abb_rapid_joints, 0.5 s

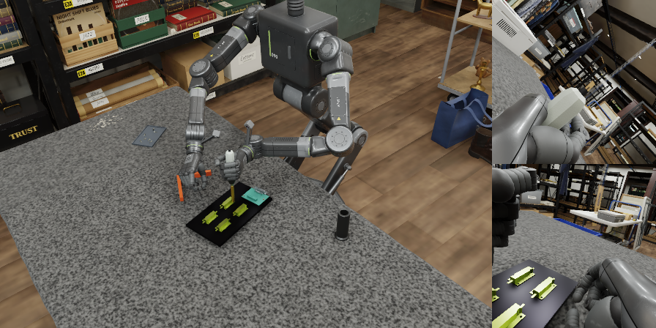R joints 68 -1 -91 48 65 -11 40, 612 176 67, 7 57 -82, 87 38 33, 2, tips 17 35 107, 18 59 108, 6 44 74, -10 40 66, -22 39 60. L joints 36 39 -61 98 128 72 5, 594 232 196, 95 -29 8, -28 -95 -12, 0, tips 35 -65 102, 20 -40 66, 6 -38 66, -10 -34 61, -22 -33 59. Torso joints 293. Base. Camera 1222 1295 1155, -46 -64 -61, -78 62 -5
T_ROB_R: MoveAbsJ [68.2,-0.6,-90.9,47.9,64.5,-10.8,39.7], vmax, fine, tool0;
T_ROB_R: g_MoveTo 1.7;
T_ROB_R: Set_thumb [17.1,34.7,106.7];
T_ROB_R: Set_index [18.2,59.1,107.9];
T_ROB_R: Set_middle [6.0,43.8,74.3];
T_ROB_R: Set_ring [-10.2,39.9,65.9];
T_ROB_R: Set_little [-21.6,39.2,59.6];
T_ROB_L: MoveAbsJ [36.1,38.5,-61.4,98.5,127.7,72.0,5.2], vmax, fine, tool0;
T_ROB_L: g_MoveTo 0.0;
T_ROB_L: Set_thumb [34.6,-64.6,101.9];
T_ROB_L: Set_index [20.0,-40.2,65.7];
T_ROB_L: Set_middle [5.6,-38.4,65.8];
T_ROB_L: Set_ring [-9.5,-34.5,61.4];
T_ROB_L: Set_little [-22.1,-32.6,58.6];
Set_torso [292.9];
Set_base [0.0,0.0,0.0];

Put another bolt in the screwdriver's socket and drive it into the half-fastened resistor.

T_ROB_R: MoveAbsJ [68.1,-0.6,-91.0,47.9,64.6,-10.7,39.6], vmax, fine, tool0;
T_ROB_R: g_MoveTo 1.2;
T_ROB_R: Set_thumb [17.0,34.8,106.7];
T_ROB_R: Set_index [18.0,58.8,107.9];
T_ROB_R: Set_middle [5.7,44.2,73.9];
T_ROB_R: Set_ring [-10.2,39.8,65.9];
T_ROB_R: Set_little [-21.5,39.3,59.5];
T_ROB_L: MoveAbsJ [38.1,40.3,-60.5,103.2,131.8,73.4,1.2], vmax, fine, tool0;
T_ROB_L: Set_thumb [34.3,-64.9,102.0];
T_ROB_L: Set_index [21.1,-47.2,57.7];
T_ROB_L: Set_middle [4.7,-47.1,59.6];
T_ROB_L: Set_ring [-9.6,-42.4,55.4];
T_ROB_L: Set_little [-22.3,-41.4,48.4];
Set_base [0.0,0.1,0.0];
